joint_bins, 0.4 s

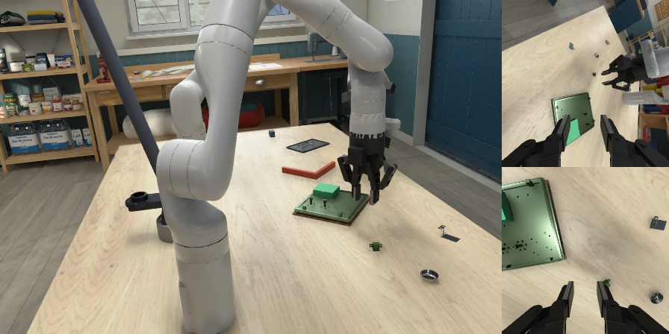R joints 57 35 43 108 -32 49 42, 436 -133 871, 0 0 -100, 63 -78 0, 34. L joints 12 46 22 82 -58 89 71, 529 105 962, -26 -72 -65, -59 -41 69, 44. Camera 70 -945 1265, 12 93 -34, 99 -16 -7

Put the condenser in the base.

89 120 133 142 129 124 161 101 115 161 94 107 98 139 176 131
